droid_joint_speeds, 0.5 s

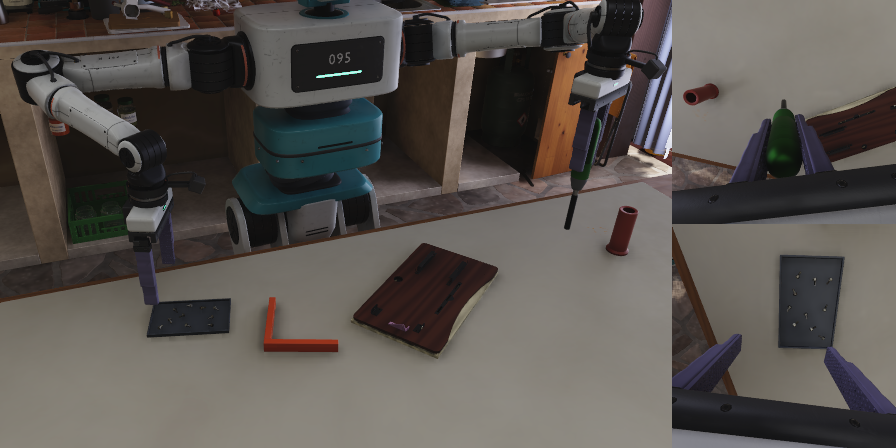R joints 87 101 -101 131 -99 80 -34, 271 -420 72, -1 -1 -100, 90 -43 0, 116. L joints 105 51 -86 81 -83 107 52, 508 333 282, 0 0 -100, 34 -94 0, 32. Torso joints 328. Base. Camera 1269 -531 774, -77 37 -52, 42 91 2

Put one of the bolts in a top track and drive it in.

[-0.11, -0.73, -0.03, -0.16, -0.21, 0.07, 0.12, 0.72, -0.04, 0.09, 0.05, 0.58, 0.12, -0.06, 0.51, 1.00, 0.000, 0.000, 0.000, 0.000]
